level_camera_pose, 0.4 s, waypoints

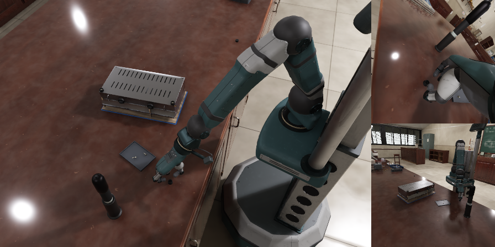R -64 922 508, -1 100 0, -91 -1 -41, 14, tips 18 26 107, 17 68 108, 6 43 74. Base. Camera 944, -1 78 63, 100 1 0
R484730377499600500409499459014t500500500i500500500m500500500 B500500500

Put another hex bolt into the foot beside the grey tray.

R484728377500600500409500459015t500499500
